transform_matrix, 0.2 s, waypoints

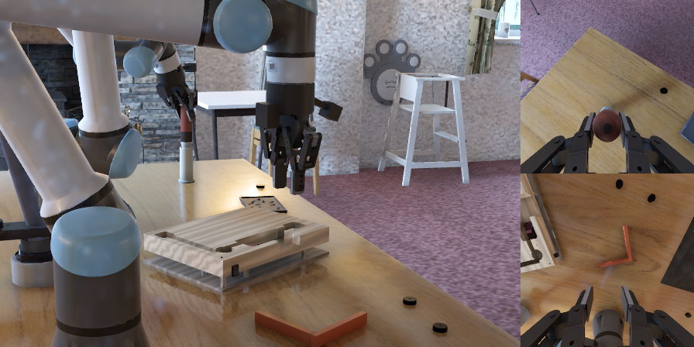R 370 -331 251, 0 0 -100, 26 -96 0, 40. L 444 693 204, 38 27 -89, 58 -81 0, 33. Camera -56 -1439 525, 32 92 -22, 95 -32 2
right matrix: 0.965 0.262 0.003 0.370 0.262 -0.965 -0.001 -0.331 0.002 0.002 -1.000 0.251; gripper: 0.040
left matrix: 0.719 0.583 0.379 0.444 0.516 -0.813 0.270 0.693 0.465 0.002 -0.885 0.204; gripper: 0.033

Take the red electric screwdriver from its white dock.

right matrix: 0.965 0.261 0.002 0.370 0.261 -0.965 -0.002 -0.331 0.001 0.003 -1.000 0.251
left matrix: 0.720 0.583 0.377 0.444 0.520 -0.813 0.262 0.693 0.459 0.007 -0.888 0.203; gripper: 0.023
